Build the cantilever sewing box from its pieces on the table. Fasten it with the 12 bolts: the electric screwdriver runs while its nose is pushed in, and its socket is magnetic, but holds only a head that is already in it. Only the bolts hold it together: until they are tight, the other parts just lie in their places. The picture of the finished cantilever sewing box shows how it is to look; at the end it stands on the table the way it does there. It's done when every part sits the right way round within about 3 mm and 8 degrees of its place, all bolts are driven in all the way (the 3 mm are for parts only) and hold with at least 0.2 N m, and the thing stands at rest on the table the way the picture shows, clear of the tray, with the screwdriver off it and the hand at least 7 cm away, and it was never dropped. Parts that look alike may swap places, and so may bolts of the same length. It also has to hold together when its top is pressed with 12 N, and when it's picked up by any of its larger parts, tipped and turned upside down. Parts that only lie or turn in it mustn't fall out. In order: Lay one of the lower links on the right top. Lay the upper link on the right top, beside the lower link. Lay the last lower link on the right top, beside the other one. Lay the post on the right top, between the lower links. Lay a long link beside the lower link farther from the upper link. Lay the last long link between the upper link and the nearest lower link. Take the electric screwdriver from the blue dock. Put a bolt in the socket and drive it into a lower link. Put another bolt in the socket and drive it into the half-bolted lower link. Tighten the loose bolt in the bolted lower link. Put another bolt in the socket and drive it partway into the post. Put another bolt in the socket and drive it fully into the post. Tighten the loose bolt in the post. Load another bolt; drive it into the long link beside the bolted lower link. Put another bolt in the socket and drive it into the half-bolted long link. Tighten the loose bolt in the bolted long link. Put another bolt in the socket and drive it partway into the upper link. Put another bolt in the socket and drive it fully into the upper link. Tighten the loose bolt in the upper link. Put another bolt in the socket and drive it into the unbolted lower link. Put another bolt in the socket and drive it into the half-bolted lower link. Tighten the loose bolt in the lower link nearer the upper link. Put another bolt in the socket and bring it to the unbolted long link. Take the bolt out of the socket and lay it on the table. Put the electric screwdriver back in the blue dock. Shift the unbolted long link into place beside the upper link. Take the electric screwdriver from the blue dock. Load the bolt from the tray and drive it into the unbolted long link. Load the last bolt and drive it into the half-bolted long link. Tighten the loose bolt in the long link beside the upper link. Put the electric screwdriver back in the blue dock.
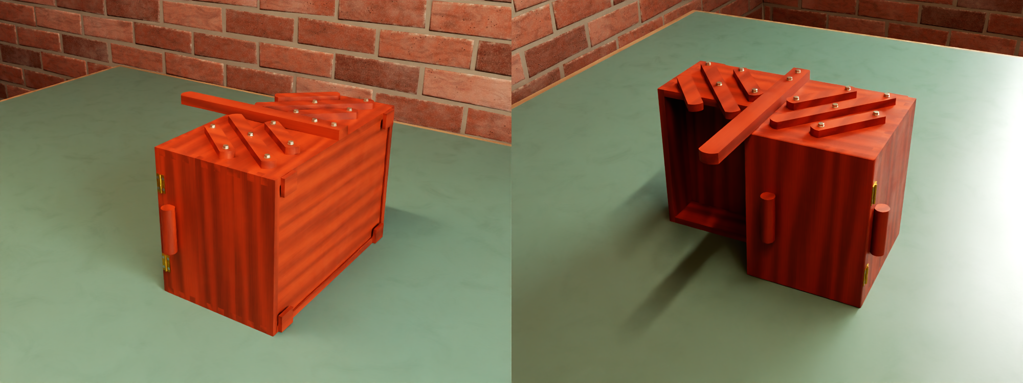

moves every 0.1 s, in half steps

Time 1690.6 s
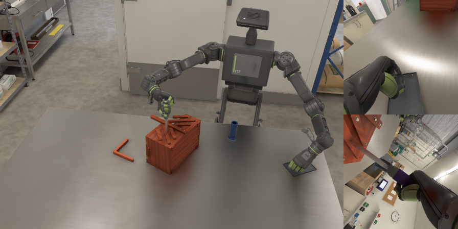C537 R492743578490513401599507491000t535563603i520537569m506536568r491532563l479537555e503747692 L662828579481596523578500562000t518464606i518442608m506457574r490460566l479461559e704785655

R500500503
R498496504495500504500
R498490504l500500499
R500484503
R501474502i501507489
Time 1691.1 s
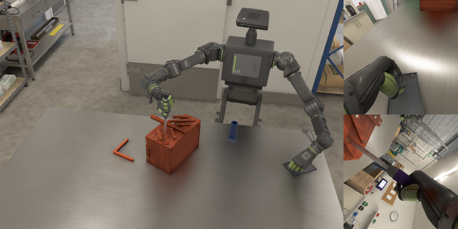C537 R492741578490511401599509491000t535563603i520537569m506536568r491532563l478537554e502747693 L662828579481596523578500562000t518464606i518442608m506457574r490460566l479461559e704785655

R503470503m500508491l500501500
R504474507
R504484515
R502496519r500511489
R501500517
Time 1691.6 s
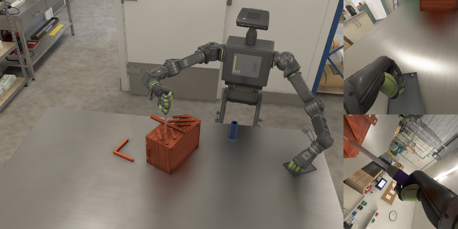C537 R492737580490510401599509491000t535563603i520537569m506536568r491533563l478538554e501746694 L662828579481596523578500562000t518464606i518442608m506457574r490460566l479461559e704785655

R502498512
Rm499508491
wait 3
Rr499510489
hold
hold
Rm500508490
Rl500499500
hold
hold
Ri501508489
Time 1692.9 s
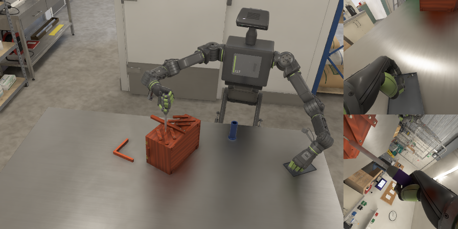C537 R492737580490510401599509491000t535563603i520537569m506536568r491533563l478537554e500747696 L662828579481596523578500562000t518464606i518442608m506457574r490460566l479461559e704785655

Rm501508491
hold
Rl500501500
hold
hold
hold
Rm500508491
Rr499510489
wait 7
Rm499508491
hold
hold
R501496502503500500500
R502496499
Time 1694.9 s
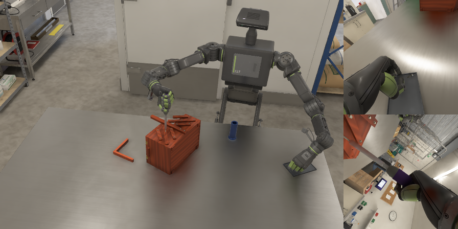C537 R492737580490511401599509491000t535563603i520537569m505536568r491533563l478538554e500747695 L662828579481596523578500562000t518464606i518442608m506457574r490460566l479461559e704785655

R503496497m500508491
hold
R500496503l501499500
hold
Ri501507488
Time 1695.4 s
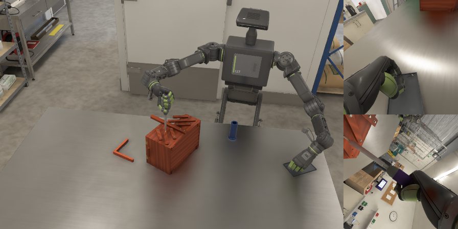C537 R492737580490511401599509491000t535563603i520537569m505536568r491533563l478537554e501746694 L662828579481596523578500562000t518464606i518442608m506457574r490460566l479461559e704785655

hold
Rm501508491
hold
Rl500501500
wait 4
Rm500508491
hold
hold
Rl499500500
hold
hold
hold
Rl501500500
hold
hold
Ri501508489m499508491
hold
hold
hold
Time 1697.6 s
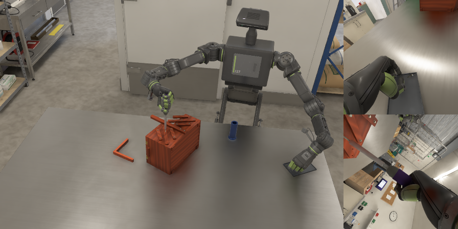C537 R492737580490511401599509491000t535563603i520537569m505536568r491533563l478538554e501746694 L662828579481596523578500562000t518464606i518442608m506457574r490460566l479461559e704785655

hold
Rm500508491
hold
R503498500
R502498496i502507489
R501500494m501508491l500499500
R499500493
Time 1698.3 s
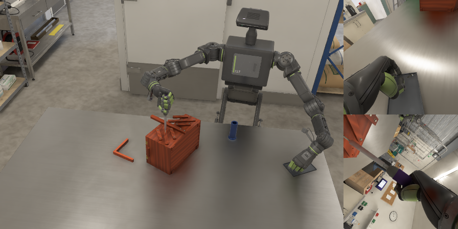C537 R492738578490511401599509491000t535563603i520537569m505536568r491533563l478538554e502745693 L662828579481596523578500562000t518464606i518442608m506457574r490460566l479461559e704785655

R501500494
R503498497
hold
R503498503l500501500
R501500504
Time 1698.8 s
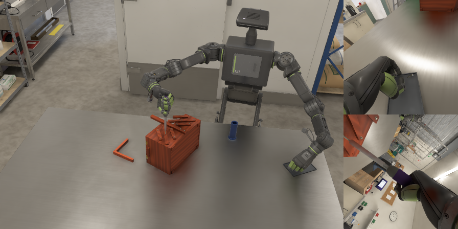C537 R492738577490511401599509491000t535563603i520537569m506536568r491533563l478537554e503745691 L662828579481596523578500562000t518464606i518442608m506457574r490460566l479461559e704785655

Rm500508491
R501500504
hold
R503496503i501508489
hold
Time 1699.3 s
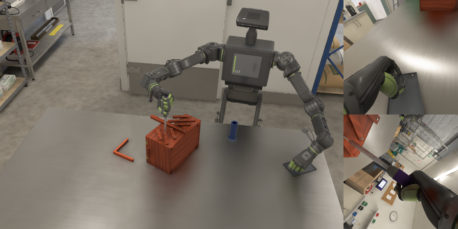C537 R492739577490511401599509491000t535563603i520537569m506536568r491533563l478538554e503745691 L662828579481596523578500562000t518464606i518442608m506457574r490460566l479461559e704785655

hold
Rm499508491
R501496504
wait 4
Rm500508491
Rl500499500
hold
hold
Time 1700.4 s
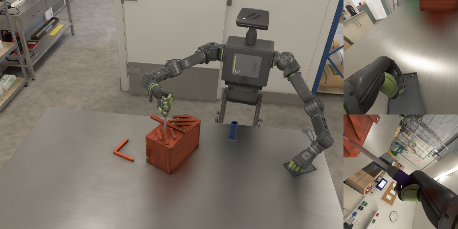C537 R492739577490511401599509491000t535563603i520537569m506536568r491533563l478538554e503745691 L662828579481596523578500562000t518464606i518442608m506457574r490460566l479461559e704785655

Rm501508491
Rl500501500
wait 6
Rm500508491
hold
hold
hold
hold
R503494503m499508491
hold
R502494506
hold
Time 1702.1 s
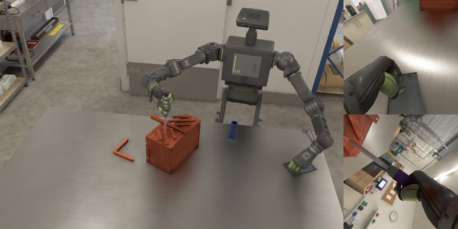C537 R492738577490511401599509491000t535563603i520537569m505536568r491533563l478538554e503745691 L662828579481596523578500562000t518464606i518442608m506457574r490460566l479461559e704785655

R501498504
R503500503
R503500503
Ri501507488m500508490
R501498504
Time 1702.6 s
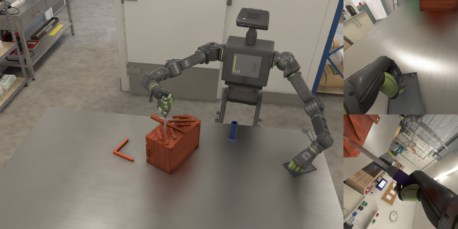C537 R492739577490511401599509491000t535563603i520537569m505536568r491533563l478538554e503745691 L662828579481596523578500562000t518464606i518442608m506457574r490460566l479461559e704785655

R501500504
R503502503m501508491
R503496503l501499500
hold
hold
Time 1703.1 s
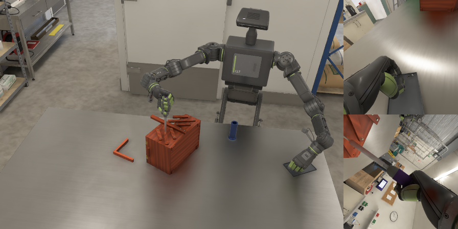C537 R492739577490511401599509491000t535563603i520537569m506536568r491533563l479537554e503745691 L662828579481596523578500562000t518464606i518442608m506457574r490460566l479461559e704785655

hold
hold
Rl500501500
R501496504m500508491
hold
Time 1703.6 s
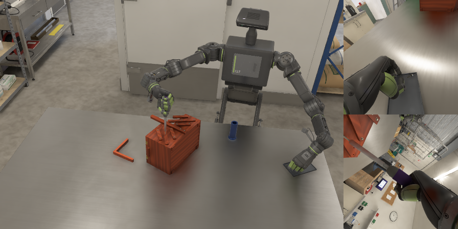C537 R492739577490511401599509491000t535563603i520537569m506536568r491533563l478538554e503745692 L662828579481596523578500562000t518464606i518442608m506457574r490460566l479461559e704785655

hold
hold
hold
Ri501508489
hold
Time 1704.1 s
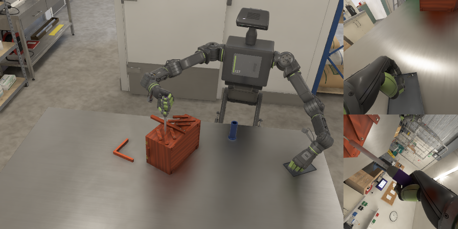C537 R492739577490511401599509491000t535563603i520537569m506536568r491533563l478538554e503745692 L662828579481596523578500562000t518464606i518442608m506457574r490460566l479461559e704785655

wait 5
Rm499508491
hold
Rl499500501
Rm500508491
hold
hold
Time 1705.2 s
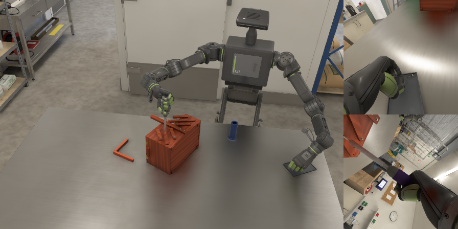C537 R492739577490511401599509491000t535563603i520537569m505536568r491533563l477538555e503745692 L662828579481596523578500562000t518464606i518442608m506457574r490460566l479461559e704785655

Rl501500499
hold
R503494503
hold
R503494503
hold
Rm501508491
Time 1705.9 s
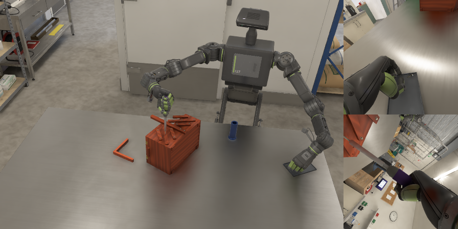C537 R492738577490511401599509491000t535563603i520537569m505536568r491533563l478538554e503745691 L662828579481596523578500562000t518464606i518442608m506457574r490460566l479461559e704785655

hold
R504498505
R504500505
R501500504
R500500503m500508491
R503500503
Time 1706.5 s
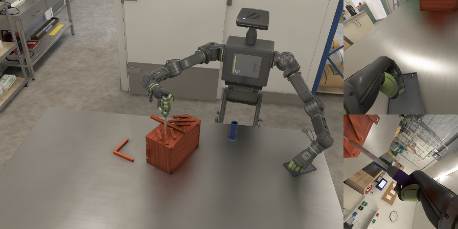C537 R492739577490511401599509491000t535563603i520537569m506536568r491533563l478538554e503745692 L662828579481596523578500562000t518464606i518442608m506457574r490460566l479461559e704785655

R503502503i502507489
R501502504
R501500504
R501500504l500499500
R503502503
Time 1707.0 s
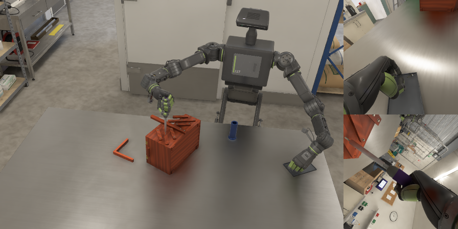C537 R492740577490511401599509491000t535563603i520537569m506536568r491533563l478538554e503746692 L662828579481596523578500562000t518464606i518442608m506457574r490460566l479461559e704785655

hold
R503500503
Rl500501500
R501500504i501507489
hold
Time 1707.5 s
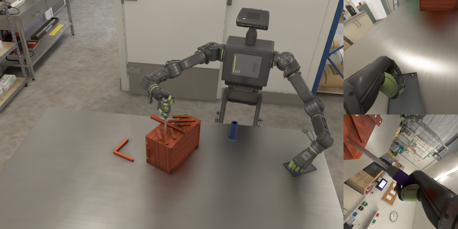C537 R492741577490511401599509491000t535563603i520537569m506536568r491533563l478537554e503747692 L662828579481596523578500562000t518464606i518442608m506457574r490460566l479461559e704785655

hold
Rm499508491
hold
hold
hold
Rm500508491
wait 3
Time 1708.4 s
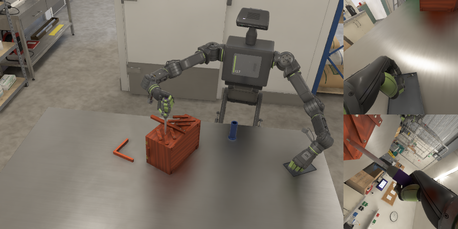C537 R492741577490511401599509491000t535563603i520537569m505536568r491533563l478538554e503747692 L662828579481596523578500562000t518464606i518442608m506457574r490460566l479461559e704785655

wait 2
Rm501508491
hold
R501502502l501499500
R501506502
R501508502
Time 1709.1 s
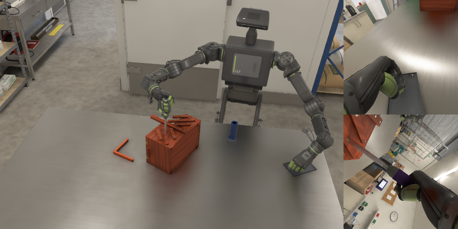C537 R492741577490511401599509491000t535563603i520537569m506536568r491533563l479537554e503747692 L662828579481596523578500562000t518464606i518442608m506457574r490460566l479461559e704785655

hold
R500508500m500508491
Rl500501500
hold
R498508501
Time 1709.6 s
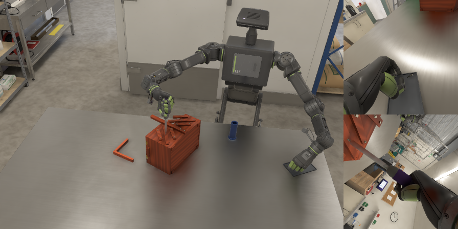C537 R492742577490512401599509491000t535563603i520537569m506536568r491533563l479537554e504746691 L662828579481596523578500562000t518464606i518442608m506457574r490460566l479461559e704785655

Ri501508489
R498508501
hold
hold
R497508503
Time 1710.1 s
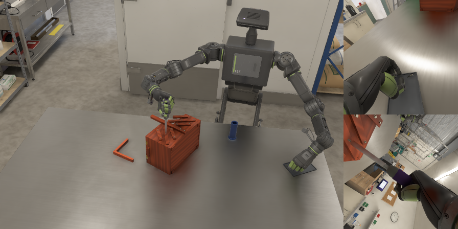C537 R492742577490512401599509491000t535563603i520537569m506536568r491533563l478538554e504746691 L662828579481596523578500562000t518464606i518442608m506457574r490460566l479461559e704785655

hold
R497510503
hold
hold
Rl499500500
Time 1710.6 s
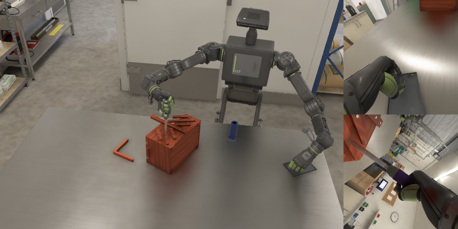C537 R492742577490512401599509491000t535563603i520537569m506536568r491533563l478538554e504746691 L662828579481596523578500562000t518464606i518442608m506457574r490460566l479461559e704785655

hold
hold
hold
Rl501500500
hold
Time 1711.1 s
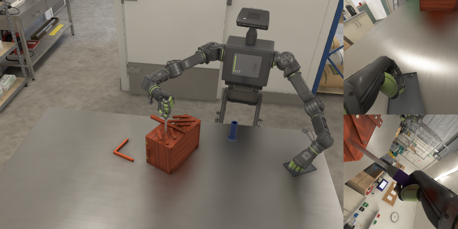C537 R492742577490513401599509491000t535563603i520537569m506536568r491533563l478538554e504746691 L662828579481596523578500562000t518464606i518442608m506457574r490460566l479461559e704785655

hold
R498510501
hold
hold
hold
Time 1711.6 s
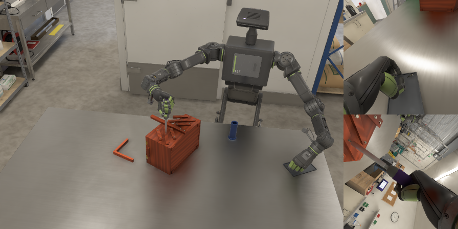C537 R493742577490513401599509491000t535563603i520537569m506536568r491533564l478538554e504746691 L662828579481596523578500562000t518464606i518442608m506457574r490460566l479461559e704785655

hold
hold
hold
Ri501507488
hold
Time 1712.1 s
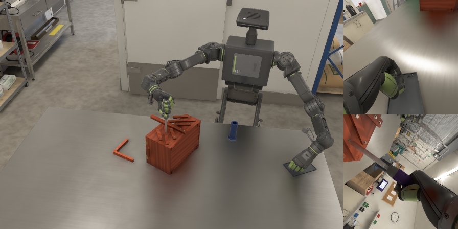C537 R493742577490513401599509491000t535563603i520537569m506536568r491533564l478538554e504746691 L662828579481596523578500562000t518464606i518442608m506457574r490460566l479461559e704785655

hold
Rm500508491r500511489
hold
R497508503
hold
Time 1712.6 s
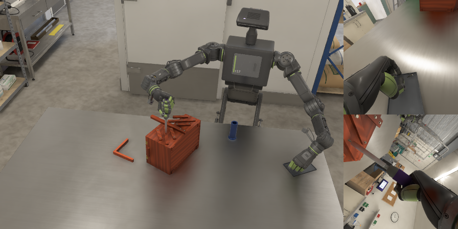C537 R493742577490513401599509491000t535563603i520537569m505536568r491533564l478538554e504746691 L662828579481596523578500562000t518464606i518442608m506457574r490460566l479461559e704785655

R498504504l500499500
R498502504i502507489
R497500503
R498490504496500501500r499510489
R499486506
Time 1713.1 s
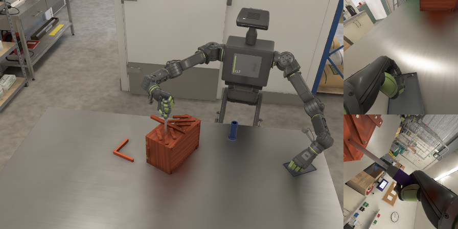C537 R492742577490512401599509491000t535563603i520537569m505536568r491533564l478537554e503747691 L662828579481596523578500562000t518464606i518442608m506457574r490460566l479461559e704785655

R501480504l500501500
R501476504497500500500
R503474503
R501474504
R502484512
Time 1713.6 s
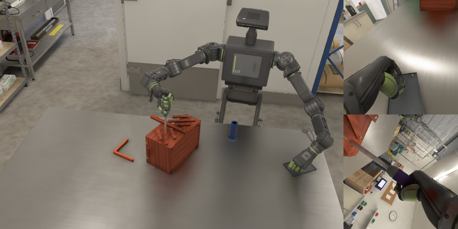C537 R492737577490510401599509491000t535563603i520537569m506536568r491533564l478538554e503744691 L662828579481596523578500562000t518464606i518442608m506457574r490460566l479461559e704785655

R500494518
R498498517
R500498513i501508489
hold
hold
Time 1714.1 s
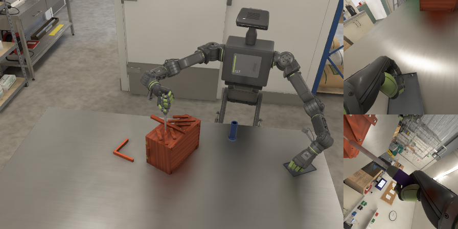C537 R492737580490510401599509491000t535563603i520537569m505536568r491533564l478538554e501746694 L662828579481596523578500562000t518464606i518442608m506457574r490460566l479461559e704785655

hold
hold
R501496504
hold
hold
Rr499510488
hold
hold
Rl501500500
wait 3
Ri501507489
Rm499508490
hold
hold
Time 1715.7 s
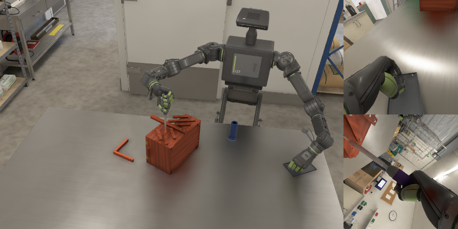C537 R492737580490510401599509491000t535563603i520537569m505536568r491533563l479538554e501746694 L662828579481596523578500562000t518464606i518442608m506457574r490460566l479461559e704785655

hold
Rm500508490l500499500
hold
hold
hold
hold
Rm501508491l500501500
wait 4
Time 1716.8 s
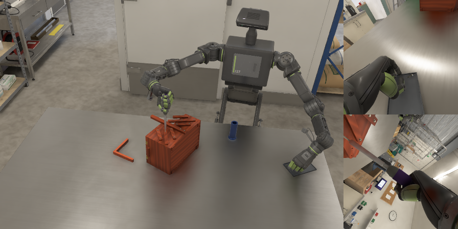C537 R492737580490510401599509491000t535563603i520537569m506536568r491533563l478538554e501746694 L662828579481596523578500562000t518464606i518442608m506457574r490460566l479461559e704785655

R503496503502500499500
R505496503
R505496503503500500500
R503498503m500508491
Rr499510489
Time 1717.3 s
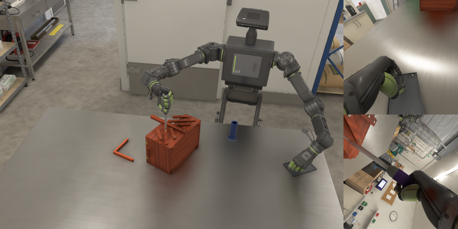C537 R492737580490511401599509491000t535563603i520537569m506536568r491533563l478538554e501746694 L662828579481596523578500562000t518464606i518442608m506457574r490460566l479461559e704785655

hold
hold
hold
hold
hold
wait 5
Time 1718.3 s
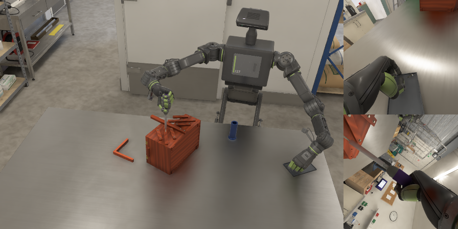C537 R492737580490511401599509491000t535563603i520537569m506536568r491533563l478538554e501746694 L662828579481596523578500562000t518464606i518442608m506457574r490460566l479461559e704785655

hold
hold
Rm499508491
hold
hold
hold
Rm500508491
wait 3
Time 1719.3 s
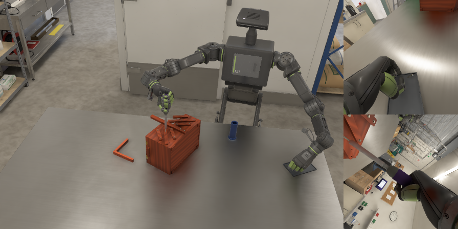C537 R492737580490511401599509491000t535563603i520537569m506536568r491533563l478537554e501746694 L662828579481596523578500562000t518464606i518442608m506457574r490460566l479461559e704785655

hold
Rm501508491
Rl500499500
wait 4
Rl500501500
R501498502
R502500496m500508491
